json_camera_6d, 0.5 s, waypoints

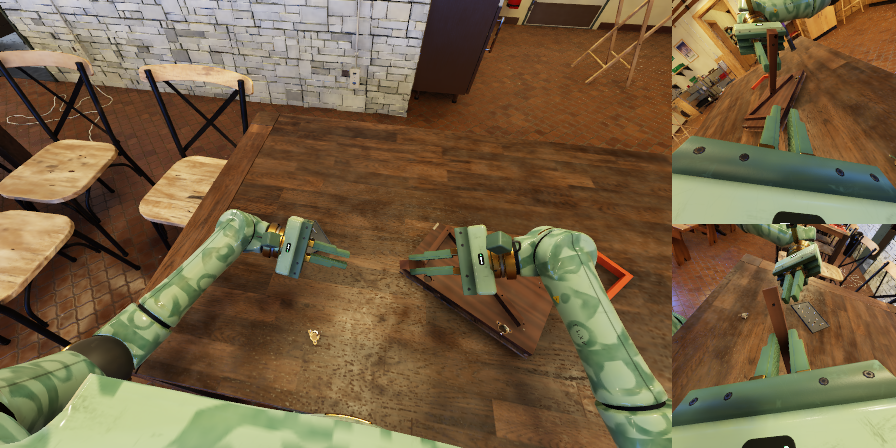R 149 75 514, -88 14 44, -6 -98 19, 13. L 12 70 555, 96 26 4, -27 96 12, 11. Base. Camera 1397, 0 -61 -79
{"right": {"position": [0.149, 0.075, 0.514], "rotation": [-0.462, -0.139, -0.876, -0.062, -0.980, 0.189], "gripper": 0.013}, "left": {"position": [0.012, 0.070, 0.555], "rotation": [0.005, 0.122, -0.992, -0.265, 0.957, 0.116], "gripper": 0.011}, "base": [0.000, 0.000, 0.000]}

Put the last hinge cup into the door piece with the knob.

{"right": {"position": [0.239, 0.101, 0.532], "rotation": [-0.848, 0.044, -0.528, -0.287, -0.876, 0.388], "gripper": 0.000}, "left": {"position": [0.000, 0.110, 0.553], "rotation": [-0.020, 0.630, -0.777, -0.599, 0.615, 0.514], "gripper": 0.012}, "base": [0.000, 0.000, 0.000]}
